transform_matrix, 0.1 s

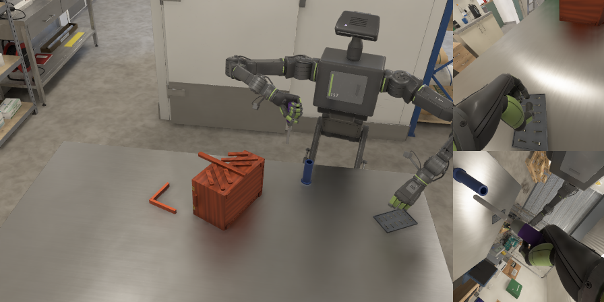R 471 -142 1109, 73 63 -28, -68 71 -20, 0, tips 35 61 104, 19 34 71, 5 34 71, -9 31 66, -21 38 55. L 519 285 842, -13 -26 -96, -90 44 1, 0, tips 18 -35 106, 19 -59 108, 6 -43 74, -10 -40 66, -21 -39 60. Base. Camera 1996 96 2090, -76 -27 -60, -34 94 1
right matrix: -0.073 -0.680 0.729 0.471 -0.333 0.706 0.625 -0.142 -0.940 -0.197 -0.278 1.109; gripper: 0.000; thumb: 0.035 0.061 0.104; index: 0.019 0.034 0.071; middle: 0.005 0.034 0.071; ring: -0.009 0.031 0.066; little: -0.021 0.038 0.055
left matrix: -0.421 -0.897 -0.133 0.519 -0.859 0.441 -0.259 0.285 0.291 0.006 -0.957 0.842; gripper: 0.000; thumb: 0.018 -0.035 0.106; index: 0.019 -0.059 0.108; middle: 0.006 -0.043 0.074; ring: -0.010 -0.040 0.066; little: -0.021 -0.039 0.060
base: 0.000 0.000 0.000

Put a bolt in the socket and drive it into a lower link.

right matrix: -0.075 -0.681 0.728 0.471 -0.336 0.705 0.624 -0.142 -0.939 -0.198 -0.282 1.109; thumb: 0.035 0.063 0.103; index: 0.020 0.045 0.058; middle: 0.005 0.043 0.058; ring: -0.010 0.042 0.051; little: -0.020 0.038 0.055
left matrix: -0.605 -0.774 -0.186 0.518 -0.741 0.633 -0.224 0.317 0.291 0.002 -0.957 0.816; thumb: 0.017 -0.036 0.106; index: 0.018 -0.058 0.107; middle: 0.006 -0.043 0.075
